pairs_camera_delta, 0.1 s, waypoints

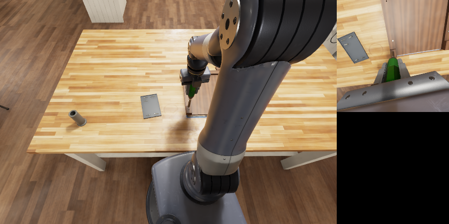R 104 -93 698, 0 52 86, 99 -13 8, 30. Base. Camera 1480, 0 -51 -86

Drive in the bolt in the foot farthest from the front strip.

position x=+0 y=+4 z=+6 rotation rx=+0.0 ry=-0.1 rz=-0.1 grip=-30 | base forward=+0 left=+0 turn_left=+0.0
